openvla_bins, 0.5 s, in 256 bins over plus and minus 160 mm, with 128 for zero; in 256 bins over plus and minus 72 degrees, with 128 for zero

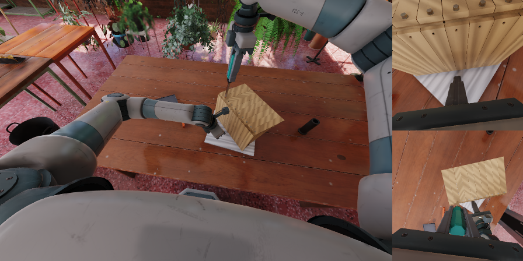R 146 -228 544, 0 53 85, 12 84 -52, 28. L 141 10 720, 46 26 85, 46 75 -48, 0. Base. Camera 639, 0 -53 -85

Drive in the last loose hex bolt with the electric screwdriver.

128 134 137 128 128 128 0 128 128 128 128 128 128 0 128 128 128
